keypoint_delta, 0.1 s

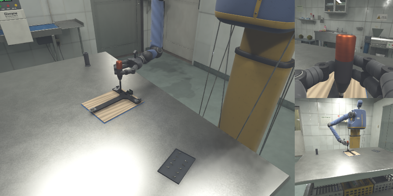R -163 498 1073, -61 4 -79, -79 -2 61, 27, tips 0 -26 176, 15 23 177, -15 23 178. Base. Camera 669, 0 54 84, 100 0 0

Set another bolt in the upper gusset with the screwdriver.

R500491500488501508511502490t500518494i500485494m500484495 B500500500
